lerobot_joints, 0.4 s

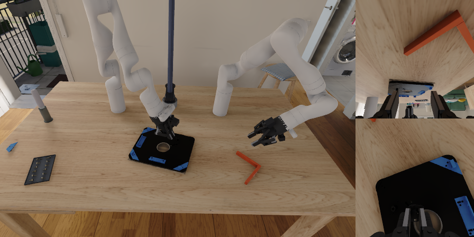R joints 23 31 -13 109 -25 31 43, 408 14 130, 0 39 -92, 82 -52 -23, 12. L joints -18 46 35 102 -51 88 -13, 428 410 134, 3 -72 -69, 100 2 2, 46. Camera 1072 28 783, -77 2 -64, 0 100 4
{"right_j1.pos": 23.1, "right_j2.pos": 30.7, "right_j3.pos": -13.2, "right_j4.pos": 109.0, "right_j5.pos": -25.2, "right_j6.pos": 30.6, "right_j7.pos": 42.5, "right_grip.pos": 14, "left_j1.pos": -17.7, "left_j2.pos": 45.8, "left_j3.pos": 35.0, "left_j4.pos": 102.1, "left_j5.pos": -50.8, "left_j6.pos": 88.4, "left_j7.pos": -12.8, "left_grip.pos": 54}

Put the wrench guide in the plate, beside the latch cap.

{"right_j1.pos": 46.5, "right_j2.pos": 33.5, "right_j3.pos": 1.9, "right_j4.pos": 99.3, "right_j5.pos": -8.5, "right_j6.pos": 43.2, "right_j7.pos": 20.3, "right_grip.pos": 0, "left_j1.pos": -20.0, "left_j2.pos": 44.1, "left_j3.pos": 43.4, "left_j4.pos": 103.2, "left_j5.pos": -44.8, "left_j6.pos": 83.7, "left_j7.pos": -15.6, "left_grip.pos": 54}
